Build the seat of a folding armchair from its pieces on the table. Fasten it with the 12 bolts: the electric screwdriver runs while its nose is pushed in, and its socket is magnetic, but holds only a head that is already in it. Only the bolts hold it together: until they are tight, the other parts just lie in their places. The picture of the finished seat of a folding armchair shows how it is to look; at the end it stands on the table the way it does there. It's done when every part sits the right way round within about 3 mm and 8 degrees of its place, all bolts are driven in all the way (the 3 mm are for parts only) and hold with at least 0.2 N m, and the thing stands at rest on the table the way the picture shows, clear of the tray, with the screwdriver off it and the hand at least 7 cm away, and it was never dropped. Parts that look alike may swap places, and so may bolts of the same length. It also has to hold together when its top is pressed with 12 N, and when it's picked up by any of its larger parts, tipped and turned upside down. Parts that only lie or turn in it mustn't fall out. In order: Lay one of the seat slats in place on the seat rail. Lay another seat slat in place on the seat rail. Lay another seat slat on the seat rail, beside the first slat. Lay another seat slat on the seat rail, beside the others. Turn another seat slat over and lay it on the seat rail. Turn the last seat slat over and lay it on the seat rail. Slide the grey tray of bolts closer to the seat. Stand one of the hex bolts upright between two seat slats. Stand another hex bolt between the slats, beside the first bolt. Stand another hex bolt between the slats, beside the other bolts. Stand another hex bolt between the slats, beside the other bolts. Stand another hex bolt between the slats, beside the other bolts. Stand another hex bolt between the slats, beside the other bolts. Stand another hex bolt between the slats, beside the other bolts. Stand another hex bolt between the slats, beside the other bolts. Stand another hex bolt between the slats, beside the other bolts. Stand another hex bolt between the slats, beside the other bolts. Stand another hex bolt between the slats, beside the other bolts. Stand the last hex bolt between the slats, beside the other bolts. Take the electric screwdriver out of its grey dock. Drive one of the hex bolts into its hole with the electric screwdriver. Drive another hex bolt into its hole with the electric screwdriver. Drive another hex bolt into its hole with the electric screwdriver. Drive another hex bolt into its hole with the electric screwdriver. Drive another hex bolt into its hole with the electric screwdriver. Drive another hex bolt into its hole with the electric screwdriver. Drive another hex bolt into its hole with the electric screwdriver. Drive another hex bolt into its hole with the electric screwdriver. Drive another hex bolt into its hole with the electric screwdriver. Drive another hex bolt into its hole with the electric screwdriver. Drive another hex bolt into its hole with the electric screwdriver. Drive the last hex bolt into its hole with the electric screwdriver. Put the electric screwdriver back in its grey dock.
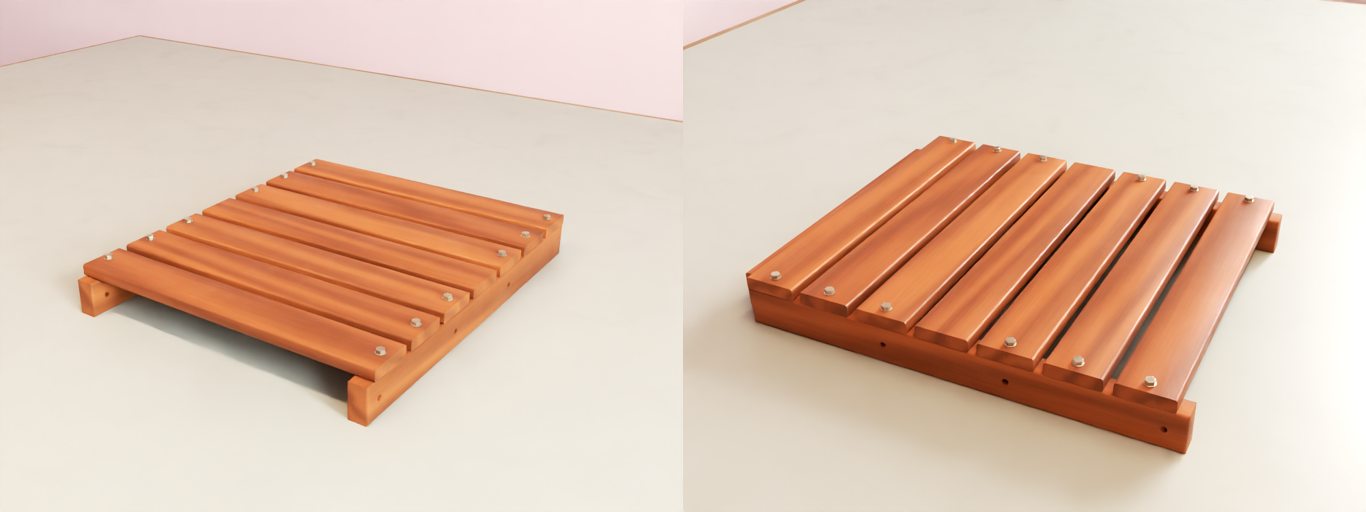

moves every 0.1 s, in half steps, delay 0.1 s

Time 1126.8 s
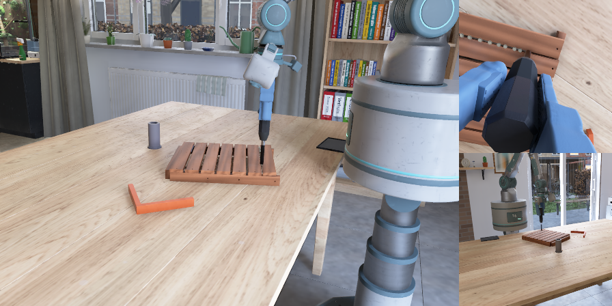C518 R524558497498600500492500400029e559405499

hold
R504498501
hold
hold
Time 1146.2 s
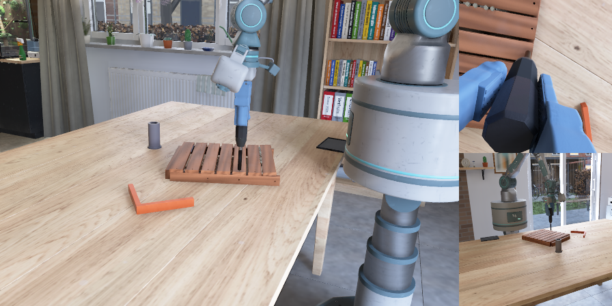C518 R508559485498600499484499401029e553410492

hold
R504508501
hold
hold
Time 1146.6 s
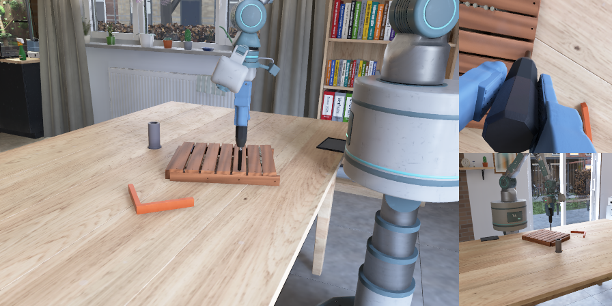C518 R508559485498600500484499401029e553410492

hold
hold
hold
hold
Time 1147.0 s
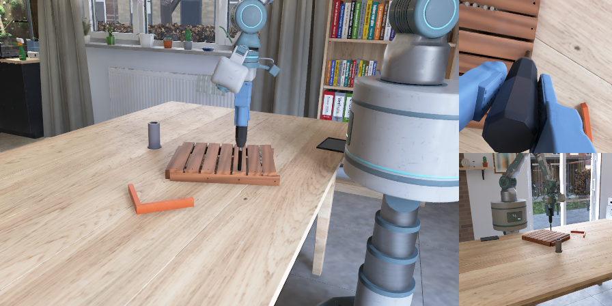C518 R508559485498600500484499401029e553411492

R505508504
hold
hold
hold
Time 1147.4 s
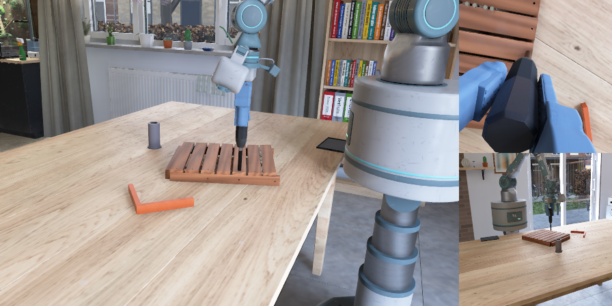C518 R508559485498600499484499401029e553411492

hold
hold
hold
R504508501
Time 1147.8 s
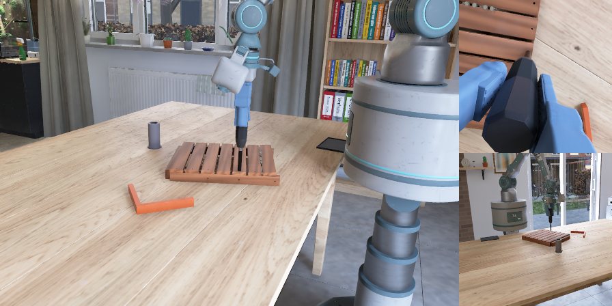C518 R508559485498600499484499401029e553411492

hold
hold
hold
hold
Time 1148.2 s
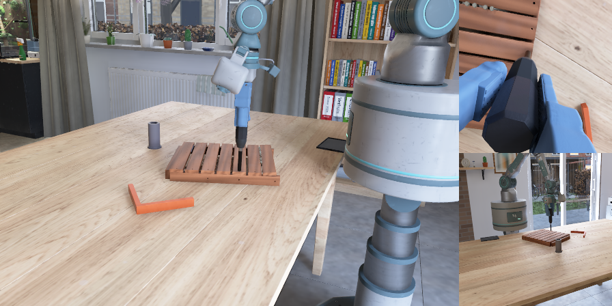C518 R508559485498600500485499401029e552411492

hold
hold
hold
hold
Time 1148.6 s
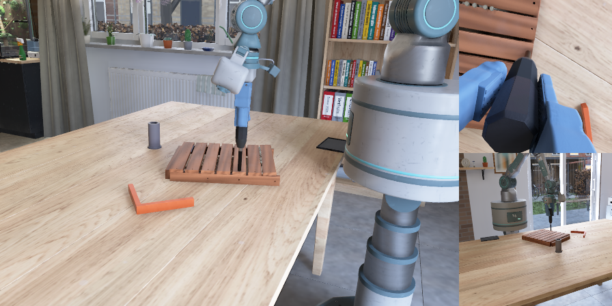C518 R508559485498600500484499401029e552411492

hold
hold
hold
hold
hold
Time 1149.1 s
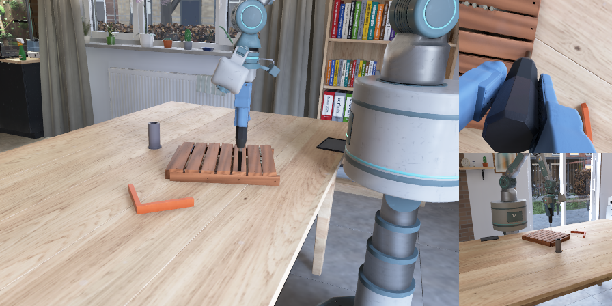C518 R508559485498600500484499401029e552411492

hold
hold
hold
hold
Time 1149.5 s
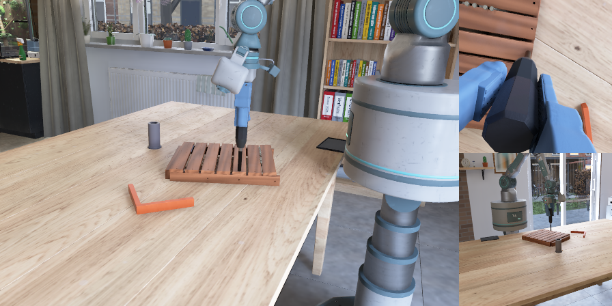C518 R508559485498600500484499401029e552411492

hold
hold
hold
hold
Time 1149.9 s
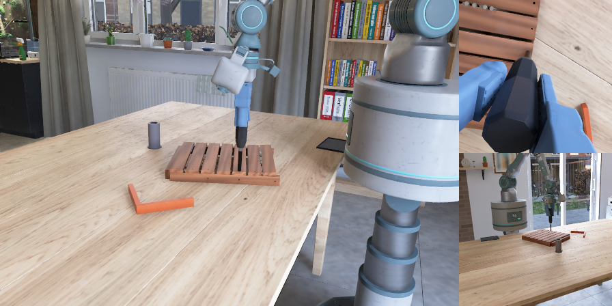C518 R508559485498600500484499401029e552411492

hold
hold
hold
hold
hold
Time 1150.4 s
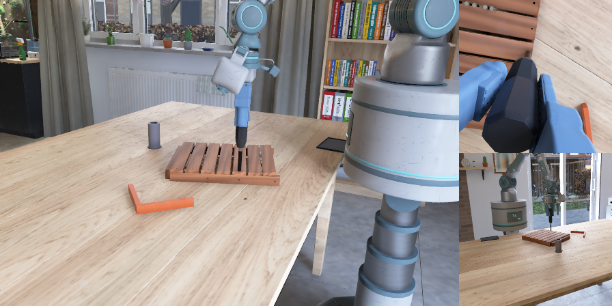C518 R508559485498600500484499401029e552411492

hold
hold
hold
hold
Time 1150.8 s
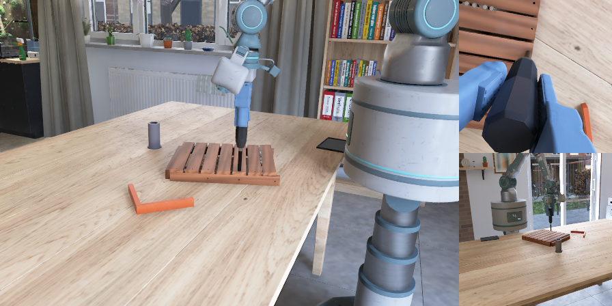C518 R508559485498600500484499401029e552411492

hold
hold
hold
hold
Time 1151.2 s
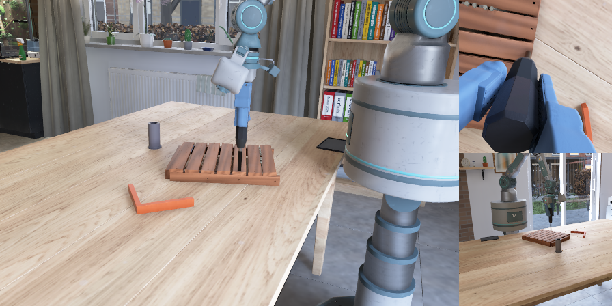C518 R508559485498600500484499401029e552411492

hold
hold
hold
hold
hold
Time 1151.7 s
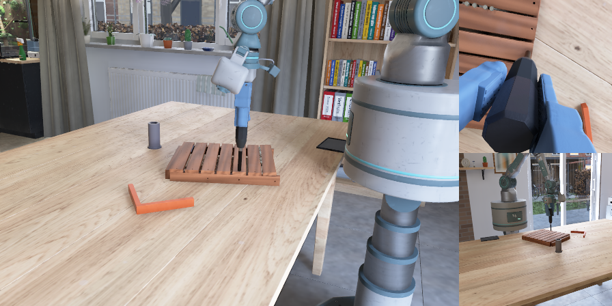C518 R508559485498600500484499401029e552411492

hold
hold
hold
hold
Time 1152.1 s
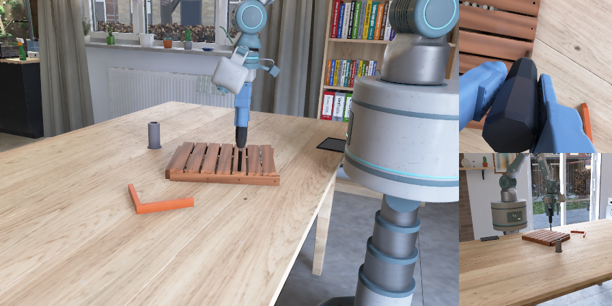C518 R508559485498600500484499401029e552411492

hold
hold
hold
hold
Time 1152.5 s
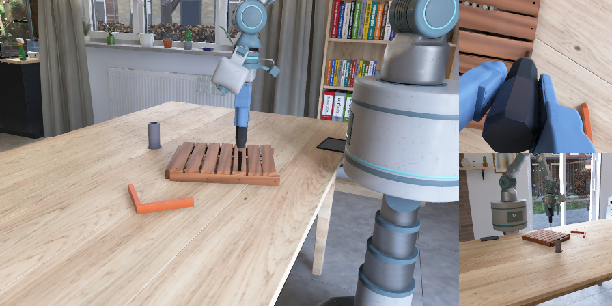C518 R508559485498600500484499401029e552411492

hold
R503506503
R503502503
R503498503
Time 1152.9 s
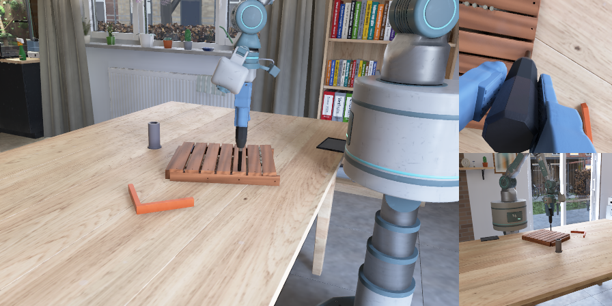C518 R508559485498600500484499401029e553411492

R506494508496500499500
R506494516491500502500
R507496527483502502500
R507496535481502501500
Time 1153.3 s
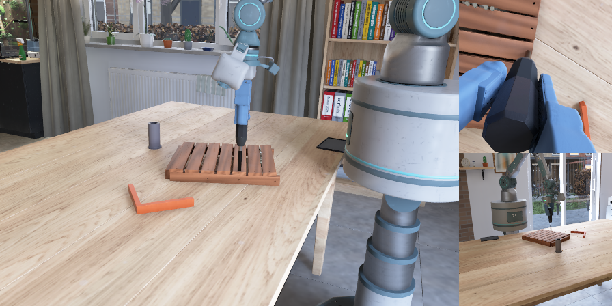C518 R508558487497600493485492401029e553409497

R508498539479500500500
R508498539477500502500
R508500539474502503500
R508502539474502505500
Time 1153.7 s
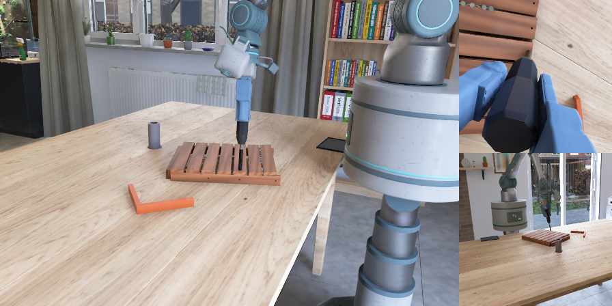C518 R509558494496596472485472405029e552411510

R506502537474500503500
R504502530474500503500
R502496517482500503500
R500488506493500502500
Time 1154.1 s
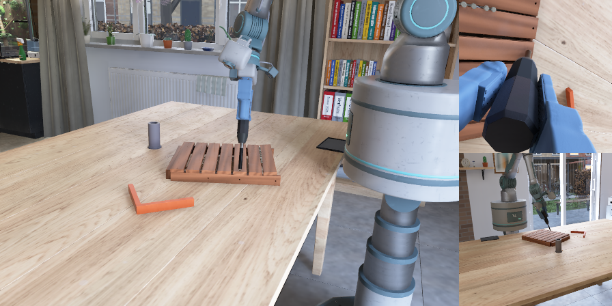C518 R509559502493589454485454413029e550415522

R496482501
R493480502
R497486503
hold
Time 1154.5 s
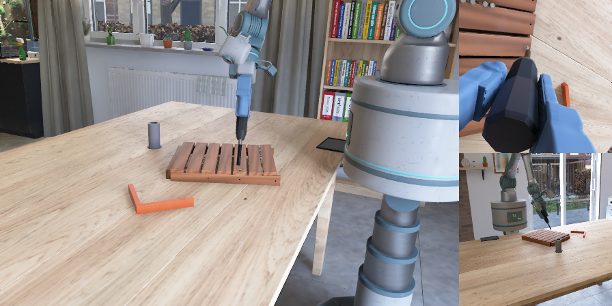C518 R508556502493588453486453413029e551413521

R501496502
R502496501498500499500
hold
hold
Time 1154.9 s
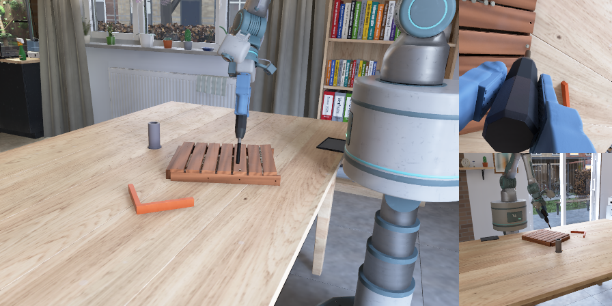C518 R508556502493588452485452414029e551414522

hold
hold
R502496501
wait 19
R504494501502500501500
R506490502504502501500
R510488501509504498500
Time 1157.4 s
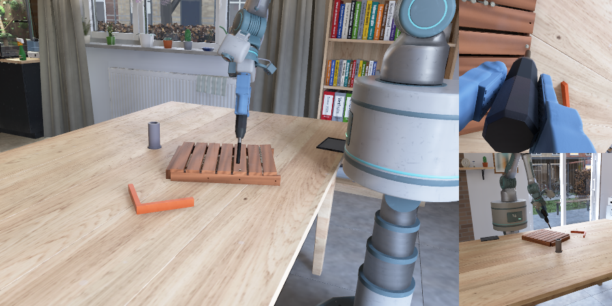C518 R508556502493588454485453413029e552413521

R516486500516504496500
R523486498522506496500
R527486499526508495500
R529488500528508495500
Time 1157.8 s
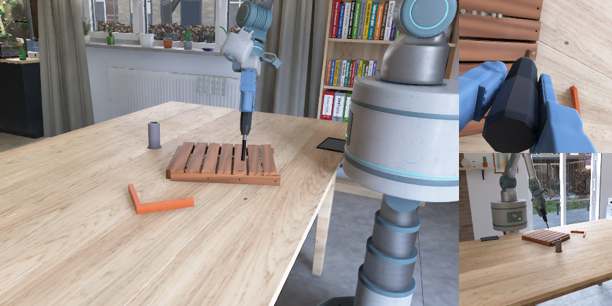C518 R513554502494595468479468408029e557407515

R529488500526508495500
R529488500526510495500
R529488500528510495500
R525492499526508497500
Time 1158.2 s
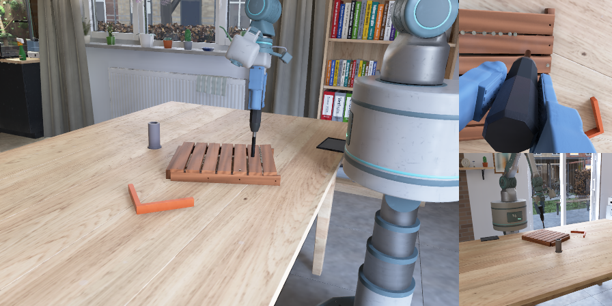C518 R519552502496599488472488405029e563402506

R521496500521506498500
R514498502515504498500
R508498502508502500500
R506498502
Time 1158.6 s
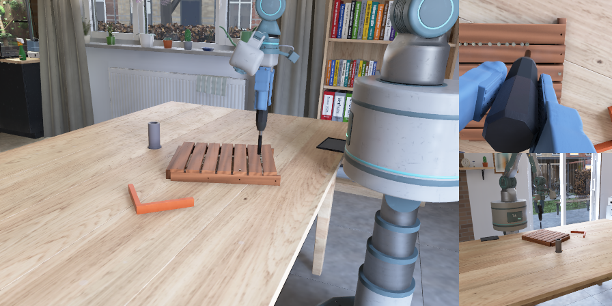C518 R521552502497600500469499405029e564402502

hold
hold
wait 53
R504498501
R510506503502502499500
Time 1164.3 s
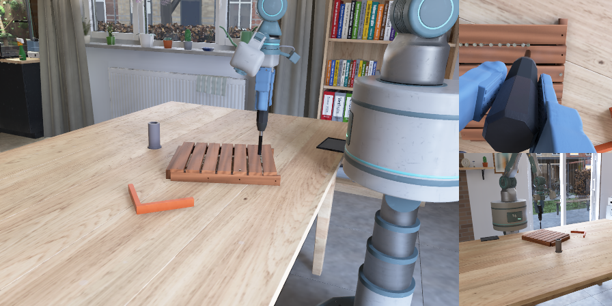C518 R522552502497600500469499405029e564402502

R515514504
R512516503500502500500
R504514501
R502510501
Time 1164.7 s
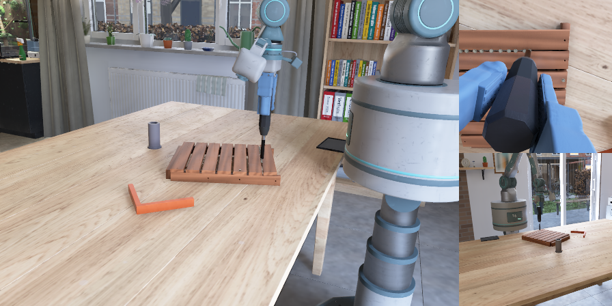C518 R523556502498600500467500406029e561404502

R502504499
R502500499
hold
hold
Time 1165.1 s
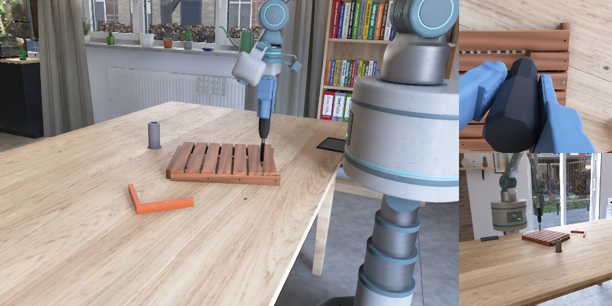C518 R523557502498600500467500406029e559405502

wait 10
R504498501
R504500501
hold
hold
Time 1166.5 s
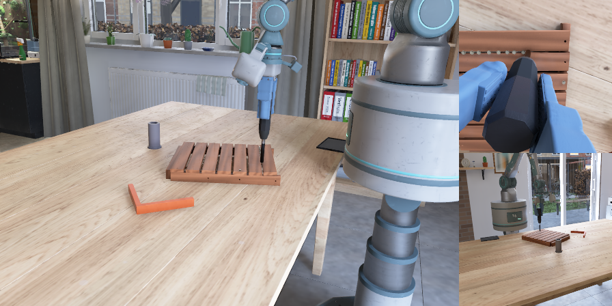C518 R523558502498600500467500406029e559405502

R502498501
hold
hold
hold
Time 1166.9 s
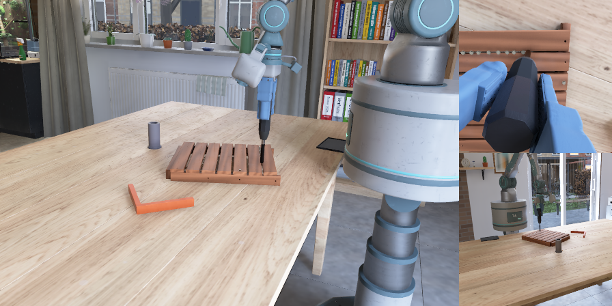C518 R523558502498600500467500406029e559405502

hold
hold
hold
hold
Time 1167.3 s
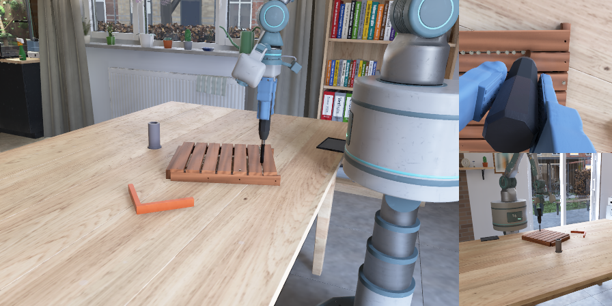C518 R523558502498600500467500406029e559405502

hold
hold
hold
hold
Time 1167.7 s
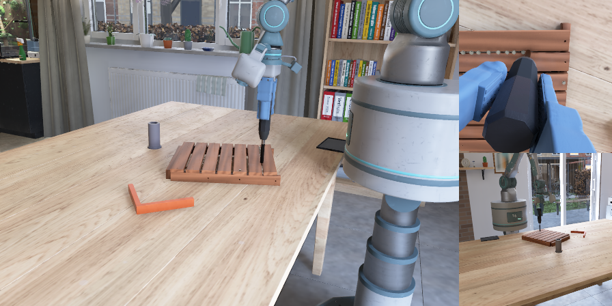C518 R523558502498600500467500406029e559405502

hold
hold
hold
hold
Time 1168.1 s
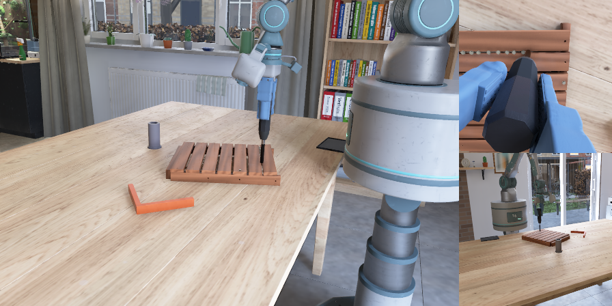C518 R523558502498600500467500406029e559405502

hold
hold
R502494501
R502490501
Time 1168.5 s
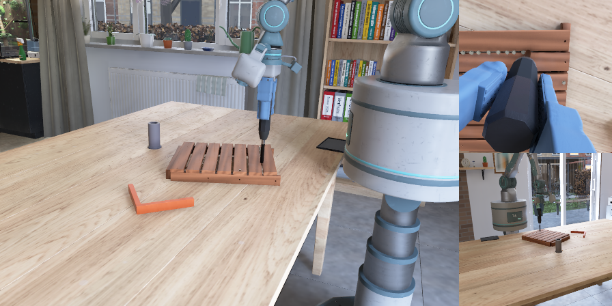C518 R523558502498600500467500406029e559405502

R502484501
R502480501
R501476502
R496474499
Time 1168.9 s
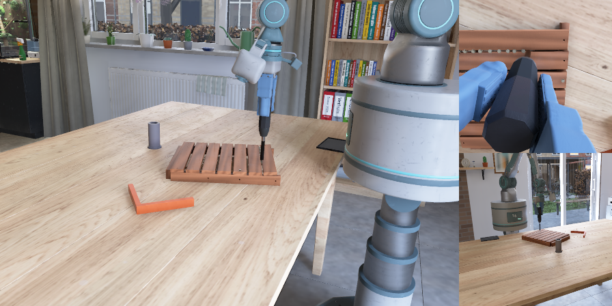C518 R523555502498600500467500406029e562403502

R489474495
R474480489
R457484484
R431488473
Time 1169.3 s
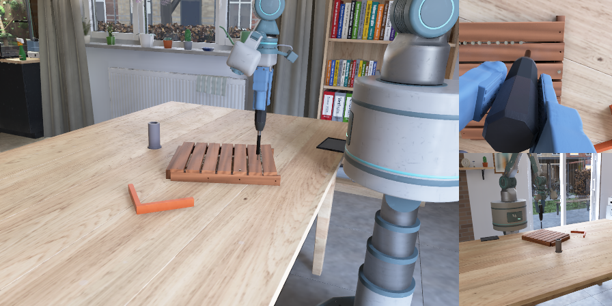C518 R517551499498600500467500406029e562402500

R410492465
R401496460499500502500
R403498459
R418498465
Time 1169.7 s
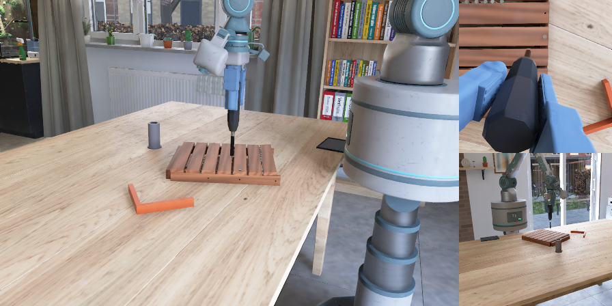C518 R496551491499600500467500406029e553410496

R437500474
R461502485
R480502490
R493500496
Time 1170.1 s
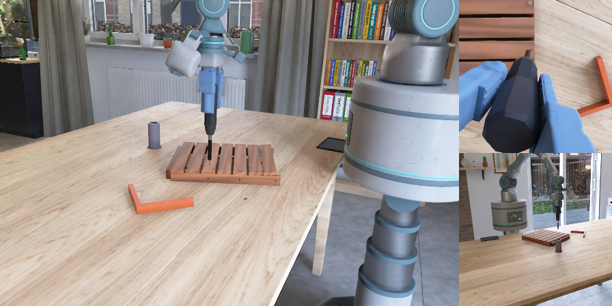C518 R486552487498600500467499405029e548414494

hold
hold
hold
hold
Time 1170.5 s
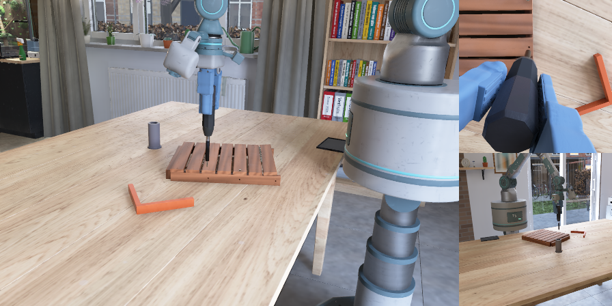C518 R486552486497600500467499405029e548415494

hold
hold
hold
hold
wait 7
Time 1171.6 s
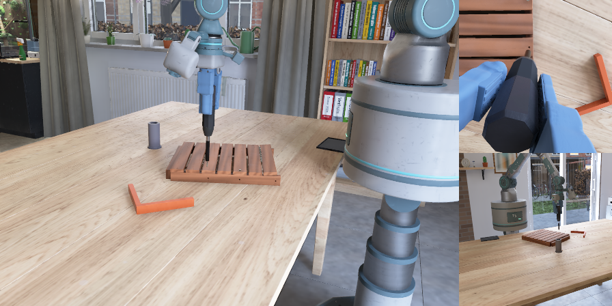C518 R486552486497600500467499405029e548415494

hold
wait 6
R506498502
R508502500
R508504500
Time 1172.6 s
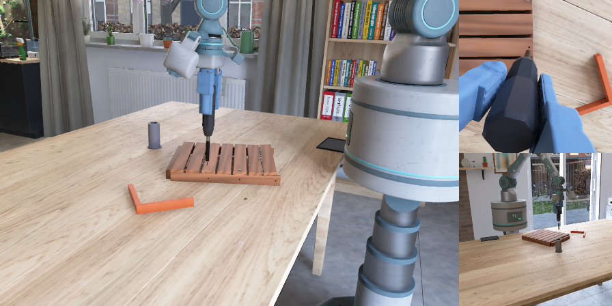C518 R486553487497600500467499405029e548415494

R506502500
R504500501
hold
hold
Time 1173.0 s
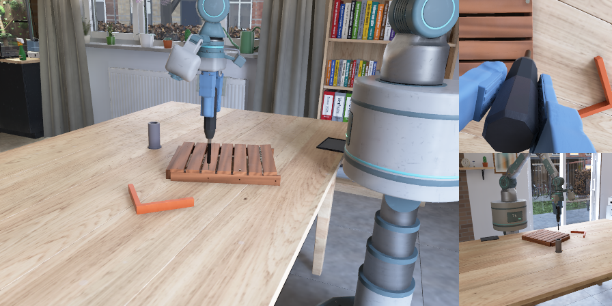C518 R487554486498600500467499405029e547415493

R502496501
R502498501
R504498501
R504498501
R504498501
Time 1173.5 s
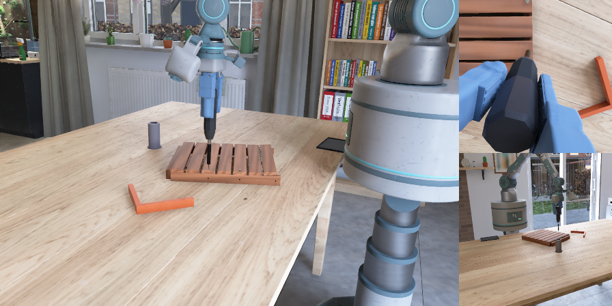C518 R487555486497600500467499405029e547416493

R502502501
R502504501
R502504501
R504504501
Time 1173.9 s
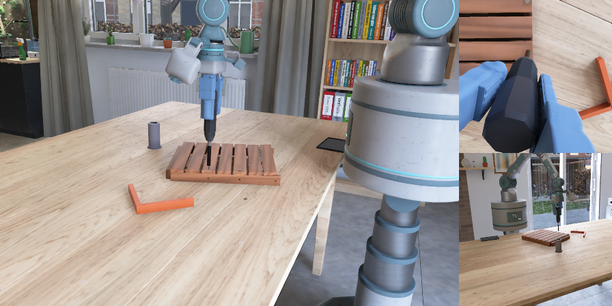C518 R487556486497600500467499405029e546416493

R504504501
R504504501
R504496501
hold
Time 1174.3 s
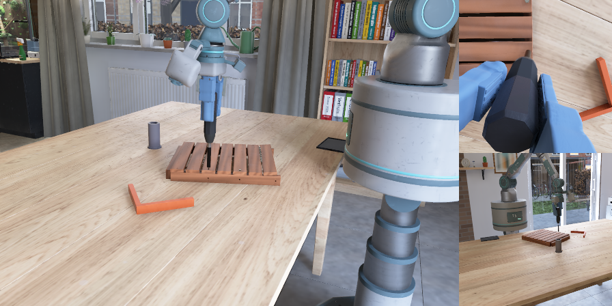C518 R487557486497600500467499406029e546417493

hold
hold
hold
hold
